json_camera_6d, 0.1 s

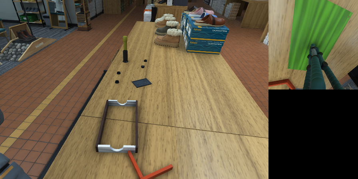R -62 462 375, -2 82 57, -52 47 -71, 9. Base. Camera 610, 2 -82 -57
{"arm": {"position": [-0.062, 0.462, 0.375], "rotation": [0.852, 0.311, -0.422, -0.523, 0.475, -0.708], "gripper": 0.009}, "base": [0.000, 0.000, 0.000]}

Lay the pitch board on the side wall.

{"arm": {"position": [-0.062, 0.458, 0.372], "rotation": [0.853, 0.308, -0.422, -0.522, 0.475, -0.708], "gripper": 0.000}, "base": [0.000, 0.000, 0.000]}
